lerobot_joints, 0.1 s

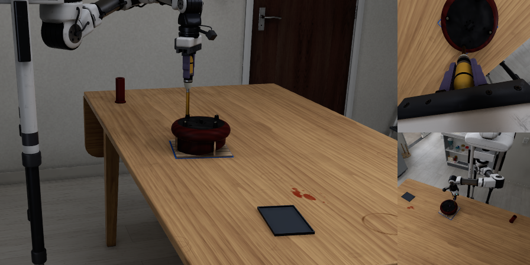R joints -42 109 84 120 71 85 -40, 624 -145 1001, 1 0 -100, -62 -78 0, 29. Torso joints 641. Base. Camera 74 -1848 1347, 31 90 -29, 95 -32 3
{"j1.pos": -42.0, "j2.pos": 109.0, "j3.pos": 84.1, "j4.pos": 120.0, "j5.pos": 70.7, "j6.pos": 85.5, "j7.pos": -39.8, "grip.pos": 26, "t1.pos": 641.3, "forward.pos": 0.0, "left.pos": 0.0, "turn_left.pos": 0.0}

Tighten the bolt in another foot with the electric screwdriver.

{"j1.pos": -40.4, "j2.pos": 109.5, "j3.pos": 81.6, "j4.pos": 119.4, "j5.pos": 69.1, "j6.pos": 87.6, "j7.pos": -41.6, "grip.pos": 15, "t1.pos": 639.6, "forward.pos": 0.0, "left.pos": 0.0, "turn_left.pos": 0.0}
